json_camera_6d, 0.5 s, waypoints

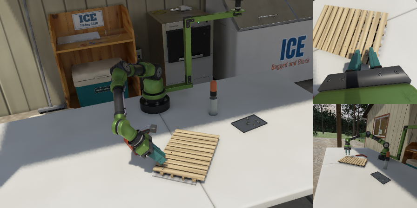R 20 215 1241, 70 59 40, 7 50 -87, 26. Camera 1622, -8 -87 -49
{"arm": {"position": [0.020, 0.215, 1.241], "rotation": [0.709, -0.635, -0.307, 0.069, 0.495, -0.866], "gripper": 0.026}}

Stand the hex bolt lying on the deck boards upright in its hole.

{"arm": {"position": [0.007, 0.221, 1.238], "rotation": [0.412, -0.840, -0.354, 0.212, 0.466, -0.859], "gripper": 0.026}}
